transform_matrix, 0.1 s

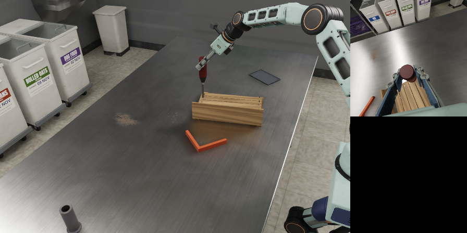R 711 -385 213, 63 2 -77, 1 -100 -2, 36. Base. Camera 194 787 859, 41 -69 -59, -88 -46 -6
matrix: 0.774 0.010 0.633 0.711 -0.003 -1.000 0.019 -0.385 0.633 -0.017 -0.774 0.213; gripper: 0.036
base: 0.000 0.000 0.000

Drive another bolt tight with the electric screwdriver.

matrix: 0.774 0.010 0.634 0.710 -0.002 -1.000 0.019 -0.387 0.634 -0.016 -0.773 0.210; gripper: 0.000
